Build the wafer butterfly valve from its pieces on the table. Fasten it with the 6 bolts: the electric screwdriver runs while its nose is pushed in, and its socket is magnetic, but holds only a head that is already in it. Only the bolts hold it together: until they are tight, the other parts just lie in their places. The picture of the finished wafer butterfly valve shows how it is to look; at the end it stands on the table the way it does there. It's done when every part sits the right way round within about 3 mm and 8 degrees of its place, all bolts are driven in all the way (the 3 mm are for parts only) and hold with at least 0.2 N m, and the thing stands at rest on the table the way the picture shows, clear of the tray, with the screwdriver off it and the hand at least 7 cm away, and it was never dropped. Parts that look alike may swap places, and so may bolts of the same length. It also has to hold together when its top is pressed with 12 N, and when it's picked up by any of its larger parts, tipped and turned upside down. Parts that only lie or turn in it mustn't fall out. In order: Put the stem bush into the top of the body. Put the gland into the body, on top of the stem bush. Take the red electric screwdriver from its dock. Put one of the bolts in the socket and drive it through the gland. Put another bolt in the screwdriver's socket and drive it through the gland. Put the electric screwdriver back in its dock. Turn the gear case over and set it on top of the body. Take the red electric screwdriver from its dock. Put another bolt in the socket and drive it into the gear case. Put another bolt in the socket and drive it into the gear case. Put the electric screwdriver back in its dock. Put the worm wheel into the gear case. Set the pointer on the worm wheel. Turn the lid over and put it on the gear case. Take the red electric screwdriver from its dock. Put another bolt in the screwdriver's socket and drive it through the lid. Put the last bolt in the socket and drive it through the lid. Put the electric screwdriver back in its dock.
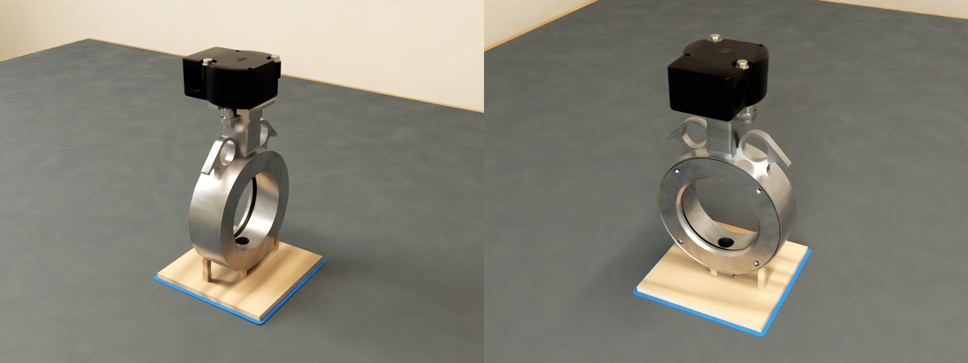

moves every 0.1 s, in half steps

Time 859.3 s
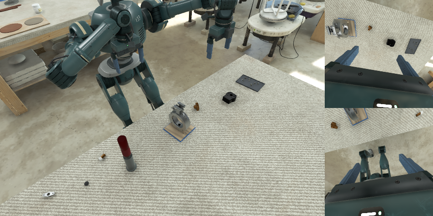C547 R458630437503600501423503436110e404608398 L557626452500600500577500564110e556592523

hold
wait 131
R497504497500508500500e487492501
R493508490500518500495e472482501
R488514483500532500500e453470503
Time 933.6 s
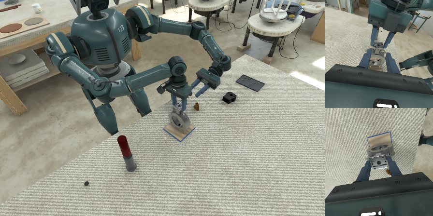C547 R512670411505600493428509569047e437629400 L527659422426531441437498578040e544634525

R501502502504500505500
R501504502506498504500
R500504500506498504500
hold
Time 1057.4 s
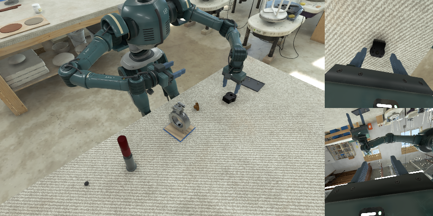C547 R513630436580510560440502580066e398626423 L584690458501600500438501578067e589638533

L500508500
L499520498
L499538498
L497554497
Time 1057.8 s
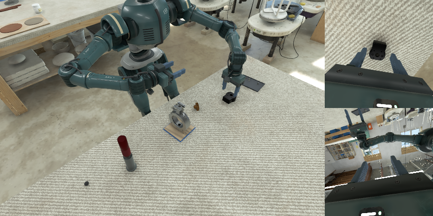C547 R513630436580510560440502580066e398626423 L584696458501600500438501578067e589639533

L497556499
L499548498500498500500
L500538500
L500526500
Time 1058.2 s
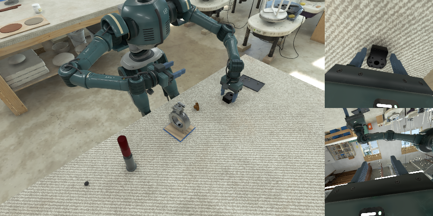C547 R513630436580510560440502580066e398626423 L584706457501600500437500578067e587644532

L500516500
L500510500
hold
hold
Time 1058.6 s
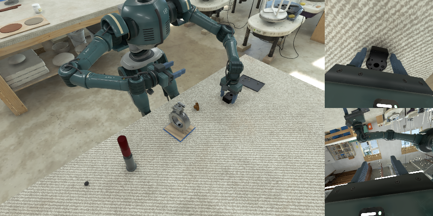C547 R513630436580510560440502580066e398626423 L584707457501600500437501578067e586645532

L499500498500500500493
hold
L500500500500500500493
hold
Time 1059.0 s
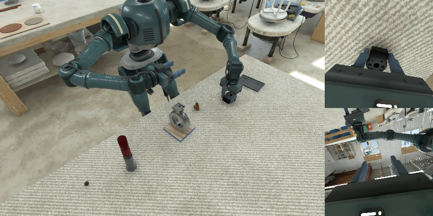C547 R513630436580510560440502580066e398626423 L583707457501600500437500578055e586645532

L500500500500500500493
hold
L500500500500500500493
hold
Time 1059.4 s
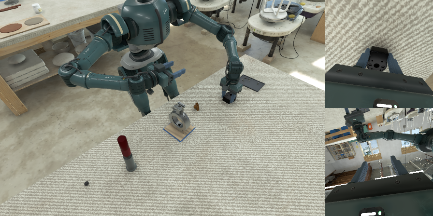C547 R513630436580510560440502580066e398626423 L583707457501600500437500578049e586645532

L500500500500500500493
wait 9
R505502502499500498506 L500494500
R515506509498500496500 L500486500
R529512520497498493508 L500472500499498503500
R547518532494498487500 L498454501498496505500
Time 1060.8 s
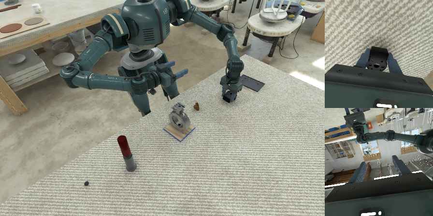C547 R516631438580508560440505579075e400628422 L583704457500600500437500577049e587644533

R559524539493500484507 L495442498494488511500
R562524540493500484500 L488438497487478521500
R555522535494500485500 L480436494483470530500
R539516524493500490500 L479434492481464537500
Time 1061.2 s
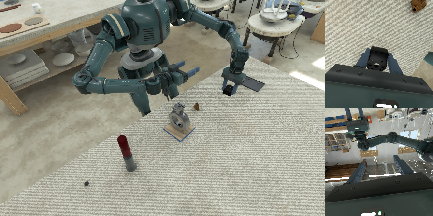C547 R529636446580502560440516579082e411636420 L581691456486598490426496567049e590641537

R522510514 L475432489481464541500
R509504505499502498500 L473434488484464542500
R503502501500502500505 L471436489486464543500
R500500500500500500500 L470436491487466545500
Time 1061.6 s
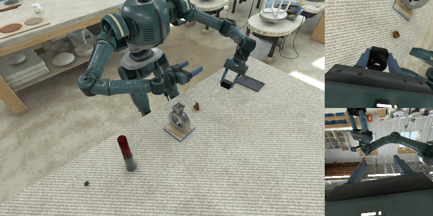C547 R532638448580501560441519579082e414638419 L575676454462587470414477545049e592642544

L464438492491468548500
L457444491493472549500
L449448490494474551500
L446448491495476553500
